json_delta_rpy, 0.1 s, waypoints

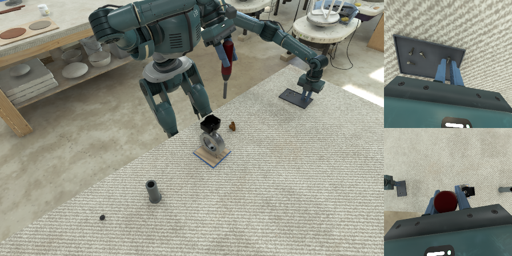R 502 -107 422, 49 10 -87, 20 -98 0, 35. L 575 403 19, 0 0 -100, 99 11 0, 12. Base. Camera 973 -618 836, -56 40 -73, 63 78 -5

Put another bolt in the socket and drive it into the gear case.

{"right": {"position": {"x": -0.1, "y": 0.4, "z": 1.2}, "grip": 0.00}, "left": {"position": {"x": -0.9, "y": -0.2, "z": -2.4}, "rotation": {"roll": -0.1, "pitch": 0.3, "yaw": -0.2}}, "base": {"forward": 0.0, "left": 0.4, "turn_left": 0.0}}
